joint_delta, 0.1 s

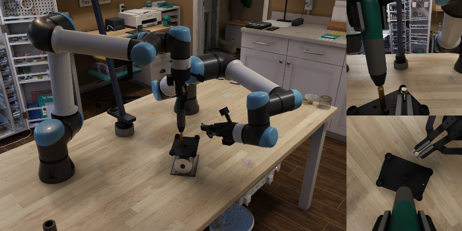R joints 34 4 92 97 90 -21, 420 -19 305, 0 0 -100, 81 -58 0, 35. L joints 19 58 37 18 70 3, 512 35 200, -98 -2 -21, -1 100 -3, 3. Camera 1244 -912 855, -62 64 -45, 72 69 -2

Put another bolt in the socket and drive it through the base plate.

R500501505506500500490 L499514483474477508497
